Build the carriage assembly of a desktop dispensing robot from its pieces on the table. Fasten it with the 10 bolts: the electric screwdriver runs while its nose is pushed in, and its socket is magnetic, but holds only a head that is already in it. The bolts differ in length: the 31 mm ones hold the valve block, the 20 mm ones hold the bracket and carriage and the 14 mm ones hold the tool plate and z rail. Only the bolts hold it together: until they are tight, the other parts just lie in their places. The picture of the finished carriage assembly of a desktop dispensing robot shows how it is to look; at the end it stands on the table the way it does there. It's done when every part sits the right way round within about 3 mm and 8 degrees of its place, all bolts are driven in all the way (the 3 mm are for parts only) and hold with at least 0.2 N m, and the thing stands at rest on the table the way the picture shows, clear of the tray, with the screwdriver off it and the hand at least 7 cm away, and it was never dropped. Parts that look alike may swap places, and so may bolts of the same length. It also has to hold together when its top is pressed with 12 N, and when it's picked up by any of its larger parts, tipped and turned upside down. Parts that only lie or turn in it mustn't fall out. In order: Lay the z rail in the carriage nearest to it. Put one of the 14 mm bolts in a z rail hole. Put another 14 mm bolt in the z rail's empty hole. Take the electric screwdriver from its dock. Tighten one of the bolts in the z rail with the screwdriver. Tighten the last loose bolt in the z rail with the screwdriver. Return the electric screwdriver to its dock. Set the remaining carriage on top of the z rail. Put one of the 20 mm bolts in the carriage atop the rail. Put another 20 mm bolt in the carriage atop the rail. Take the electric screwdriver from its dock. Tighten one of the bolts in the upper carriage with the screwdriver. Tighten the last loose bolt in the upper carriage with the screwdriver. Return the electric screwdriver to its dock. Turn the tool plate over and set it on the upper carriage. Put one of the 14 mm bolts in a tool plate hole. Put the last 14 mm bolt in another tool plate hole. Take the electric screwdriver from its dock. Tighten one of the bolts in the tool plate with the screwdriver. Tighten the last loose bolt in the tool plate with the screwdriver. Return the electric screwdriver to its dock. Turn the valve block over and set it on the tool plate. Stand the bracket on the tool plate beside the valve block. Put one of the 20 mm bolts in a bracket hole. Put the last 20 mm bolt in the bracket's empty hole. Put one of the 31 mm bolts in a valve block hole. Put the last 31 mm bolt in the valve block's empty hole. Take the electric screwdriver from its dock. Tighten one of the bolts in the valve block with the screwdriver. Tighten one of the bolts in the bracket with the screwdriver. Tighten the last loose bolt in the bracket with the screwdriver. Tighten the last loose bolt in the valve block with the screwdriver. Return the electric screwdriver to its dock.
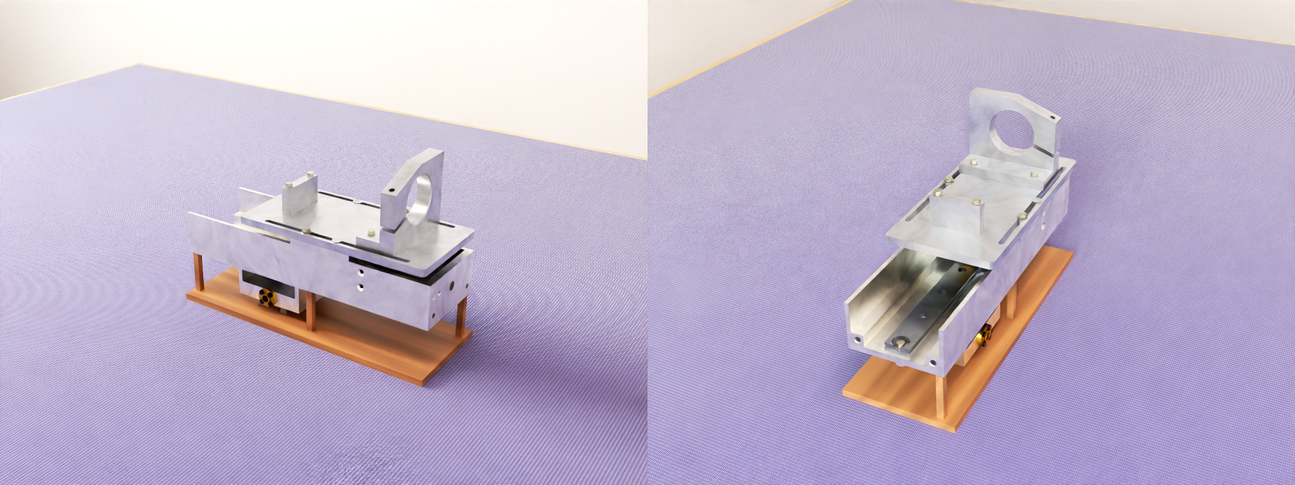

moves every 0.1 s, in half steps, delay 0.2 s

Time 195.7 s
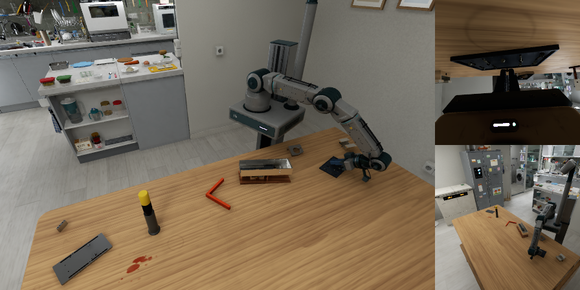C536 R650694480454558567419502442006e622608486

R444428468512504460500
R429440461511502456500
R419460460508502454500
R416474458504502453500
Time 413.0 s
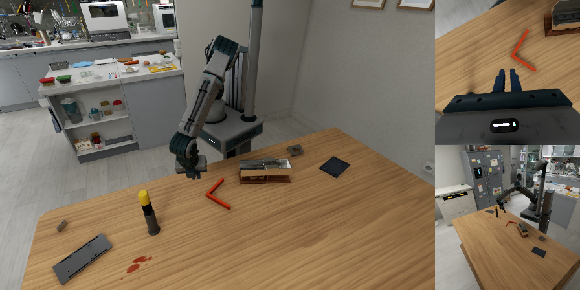C536 R476657412509593535599489505011e505550455

R457478472485438481500
R460480474485436483500
R462480473486436485500
R462480473486436487500
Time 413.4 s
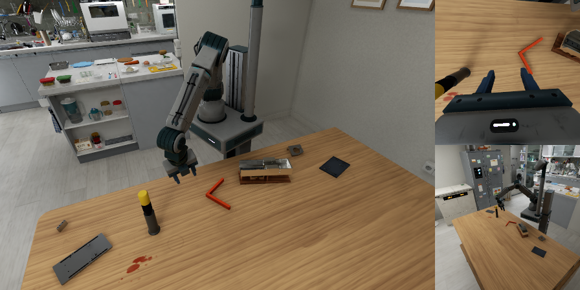C536 R468652406507596528585480548057e496547456

R459480472486436487500
R459480472484436488500
R460480474485436490500
R458482474487434491500
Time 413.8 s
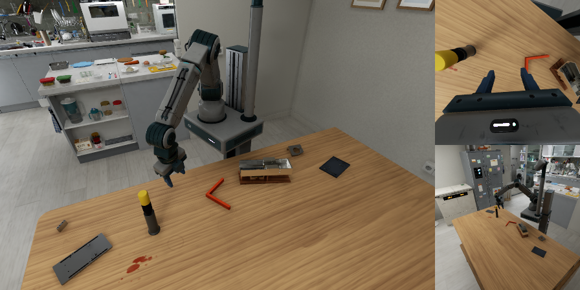C536 R460648401505598521553480582057e489545458

R458482474488434493500
R457484470486434493500
R455484471486436495500
R452486469489436497500
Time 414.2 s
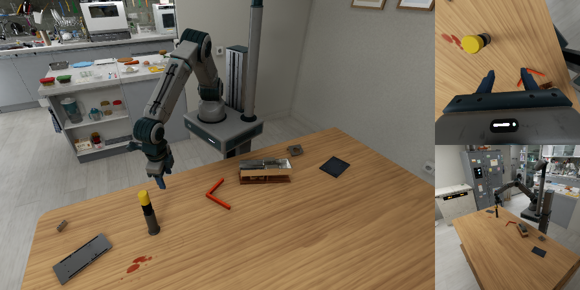C536 R452644395503599513509487599057e481544459

R451490465489434499500
R451492464489436499500
R451498464489444499500
R458504468492456500500
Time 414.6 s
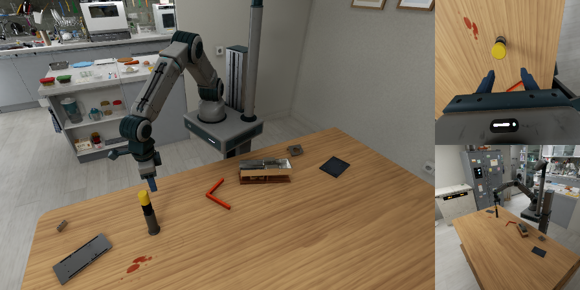C536 R442642389500600505463495593057e473545459

R474516480494472502500
R491520490496484501500
R499514498
hold
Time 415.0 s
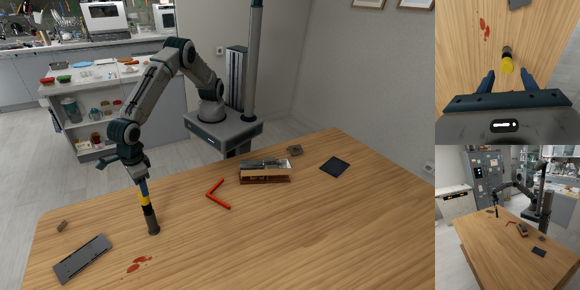C536 R435643384499600500439499580057e467549458

hold
hold
hold
hold
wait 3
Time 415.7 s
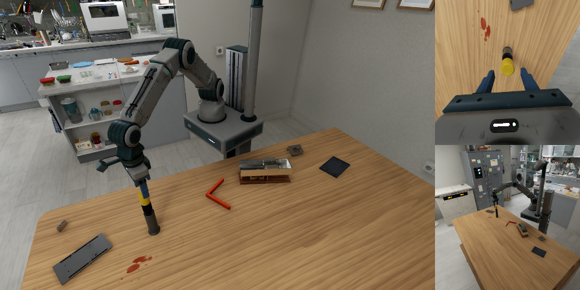C536 R435644384499600500438500579057e466550457

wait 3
R500502500
R500508500
R498516501
R499526502501500498500
R499536502
R499546502
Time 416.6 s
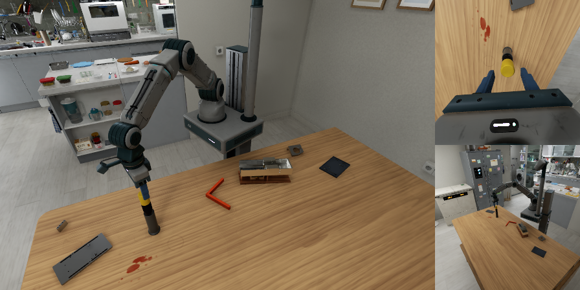C536 R435646383499600500438500579057e466551457

R500550500
R502550499499500498500
R502544499
R500532500
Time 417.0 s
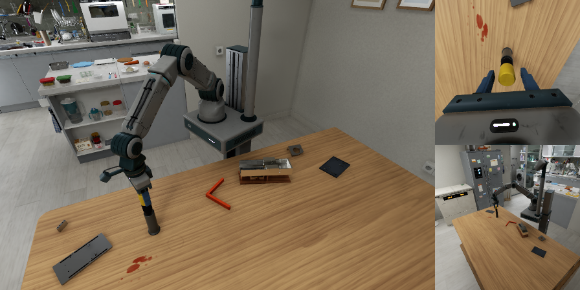C536 R435656384501600501438500579057e465554455

R500518500
R500510500
R500504500
R500502500
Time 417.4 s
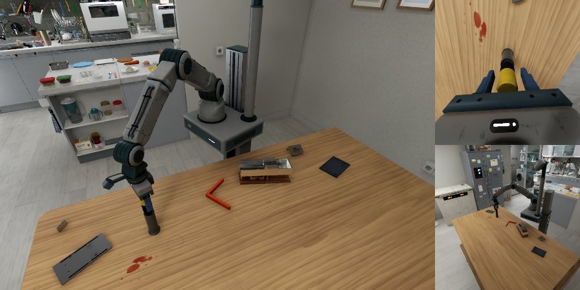C536 R435662384501600500438501579057e463557452

R500500500500500500460
R500500500500500500460
R500500500500500500460
R500500500500500500490
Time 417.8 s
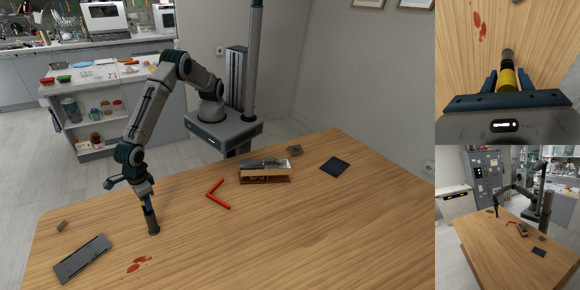C536 R435662384501600500438501579034e463558452

R500500500500500500490
R500500500500500500490
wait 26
R500496500
R500484500
R500468500
R500444500
R501424502
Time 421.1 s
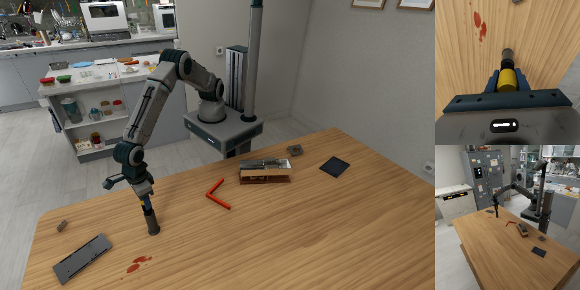C536 R435662383501600501438500579034e463557452

R502402501
R504390501
R504388501
R512400505500496500500
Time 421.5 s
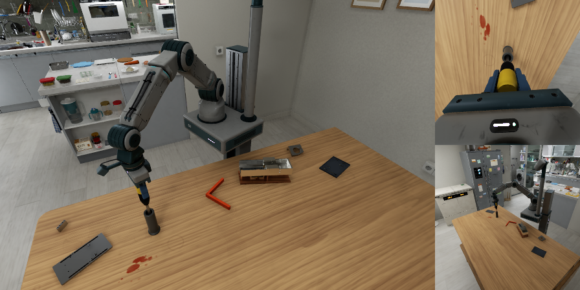C536 R436644384501600500438501579034e465551457

R541428520500488500500
R572458537500478500500
R590480550500472500500
R590490559500472500500
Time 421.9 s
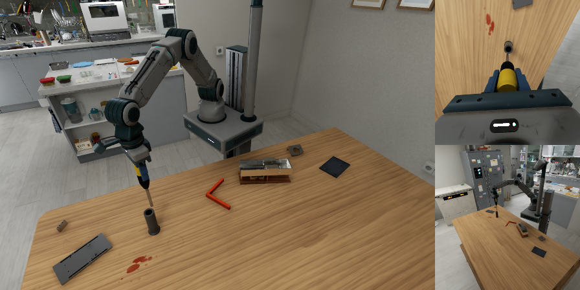C536 R439628385501600500435501576034e468543463

R591496560500470500500
R593496560500468500500
R594496557500466500500
R594496557500464500500
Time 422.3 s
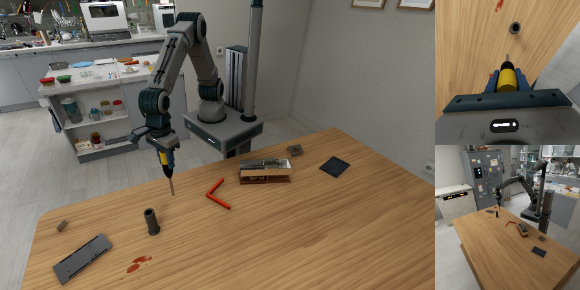C536 R460626398501600500420501560034e477532474

R592498558500462500500
R592502558500462500500
R594504556500462500500
R593502554500460500500
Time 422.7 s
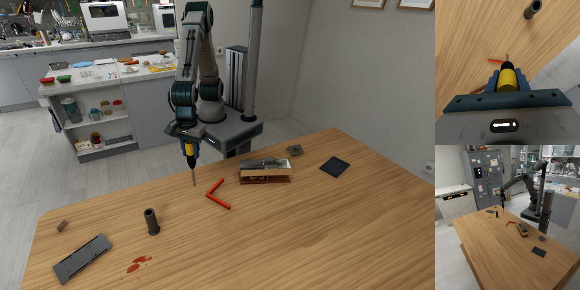C536 R479626409500600499407501537034e483525485

R592502558500460500500
R591502560500460500500
R589502561502460499500
R588502557500460500500
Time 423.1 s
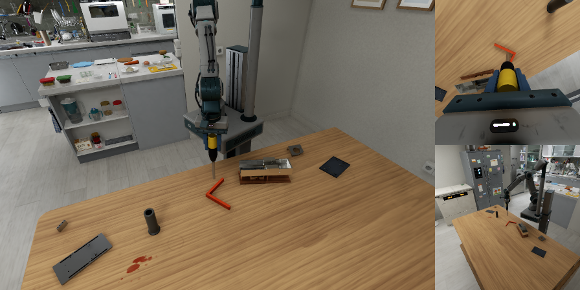C536 R495627419500600499401500513034e489521494

R593502554499460498500
R596502555499460498500
R596500555500462500500
R594500556500462500500
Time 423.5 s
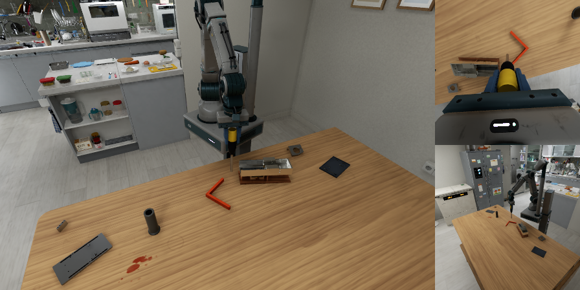C536 R514628431500600499401500485034e493519500

R591498554500464500500
R587498555500464500500
R585500556500466500500
R588502557500468500500
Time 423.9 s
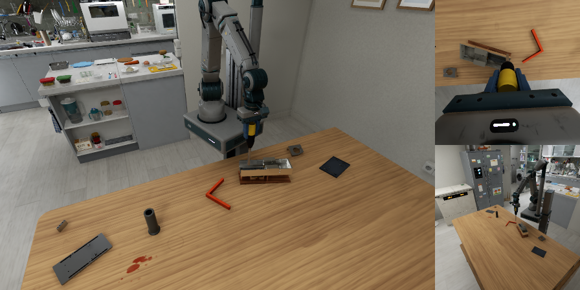C536 R535628444500600499410500456034e496518504

R592504558502470499500
R592508556502472499500
R579516549499476498500e533508485
R562524537499482498500
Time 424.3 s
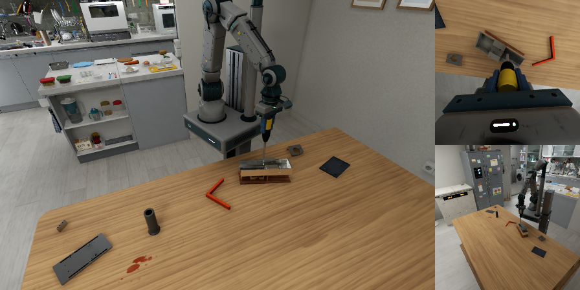C536 R551629454500600499421500439034e500519504

R535528524500488500500
R516526512
R503514505
R501502502499500498500
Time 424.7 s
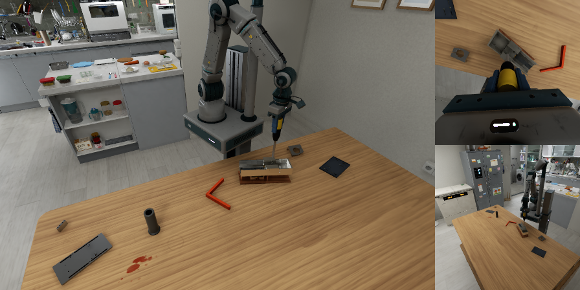C536 R565634462500600499430500428034e506520500

hold
R498498501
hold
hold
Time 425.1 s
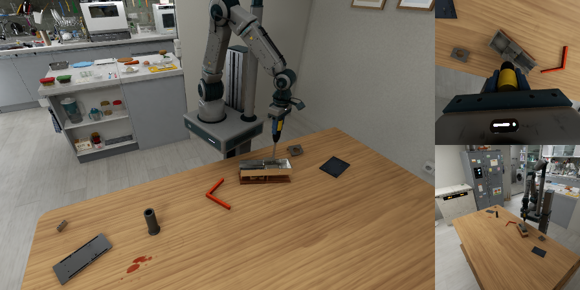C536 R565636462501600499430500428034e507521499

hold
hold
R500498500
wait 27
R498506501
R498520501
R499526502
R501524502
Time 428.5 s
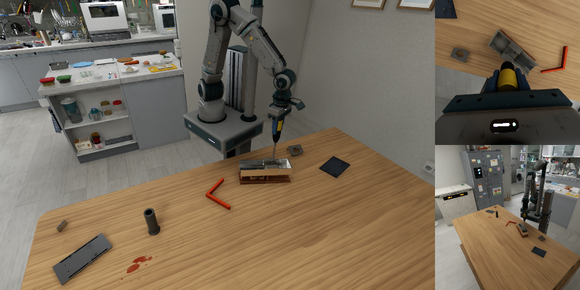C536 R565636462501600499430500428034e507521498

R500516500
R498512501
R498510501
R498508501
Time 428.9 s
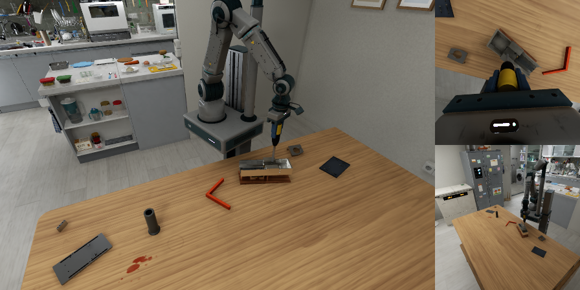C536 R565641462501600499430500428034e509522495

R498508501
R498508501
hold
hold
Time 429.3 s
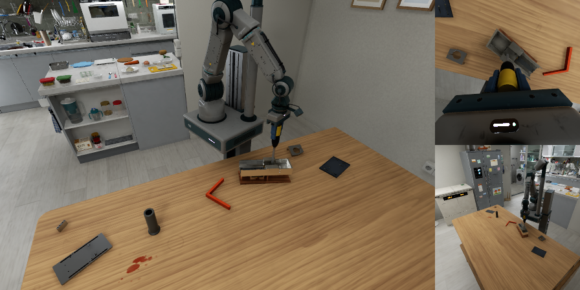C536 R565643462501600499430500428034e510523495

R498506501
hold
R500506500
hold
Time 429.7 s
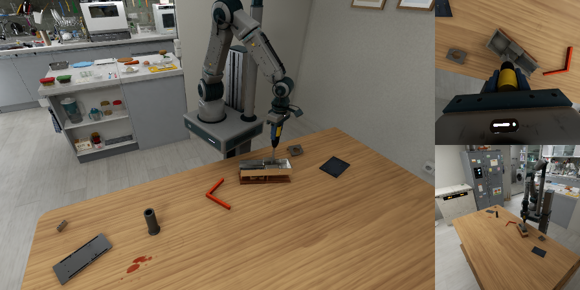C536 R565643462501600499430500428034e510523494

R498506501
hold
R498506501
hold
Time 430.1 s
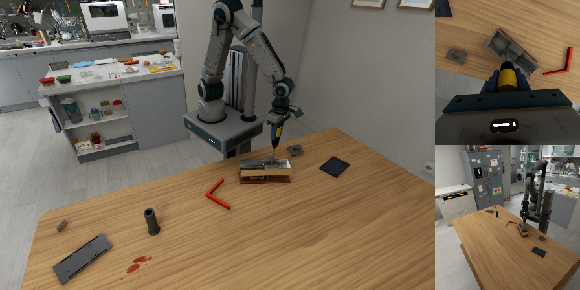C536 R565644462501600499430500428034e510523494

R500506500
hold
R500506500
R498508501
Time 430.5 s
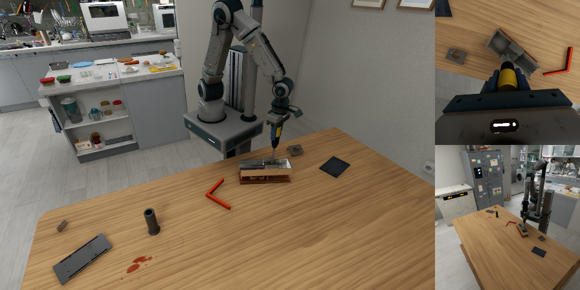C536 R565644462501600499430500428034e510523494

hold
hold
hold
hold
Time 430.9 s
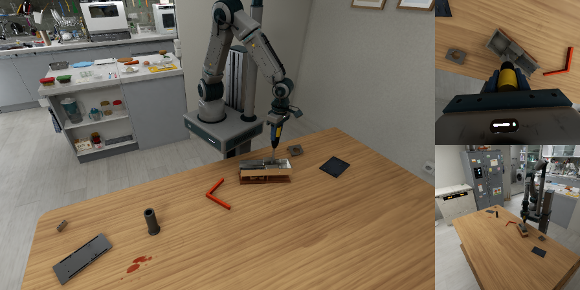C536 R565644462501600499430500428034e510523494

R500506500
hold
R500508500
hold
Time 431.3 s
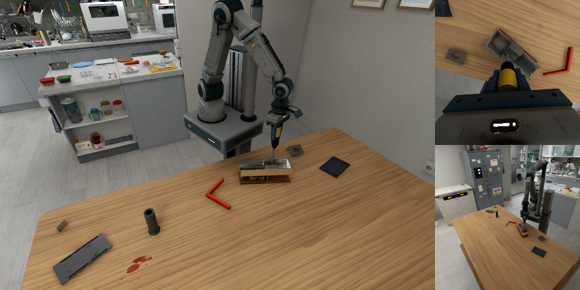C536 R565644462501600499430500428034e510523494

hold
hold
hold
hold
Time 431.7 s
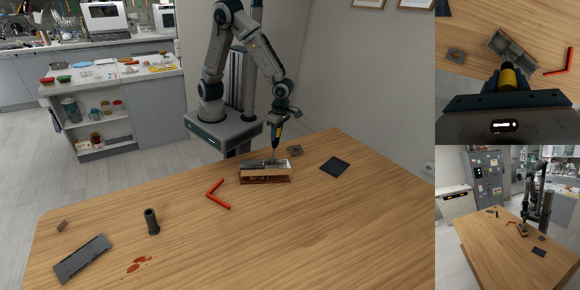C536 R565644462501600499430500428034e510523493

hold
R498508501
hold
hold
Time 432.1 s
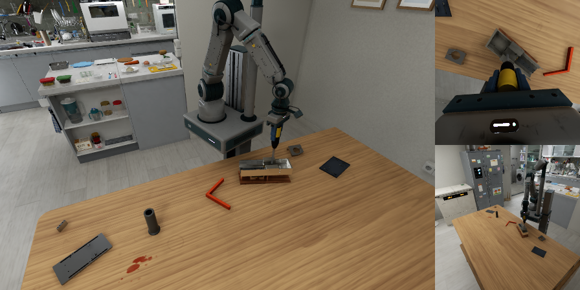C536 R565644462501600499430500428034e510523493

hold
hold
hold
hold
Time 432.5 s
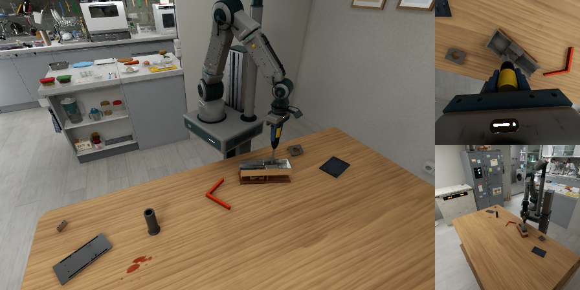C536 R565645462501600499430500428034e510523493

hold
R500508500
hold
hold
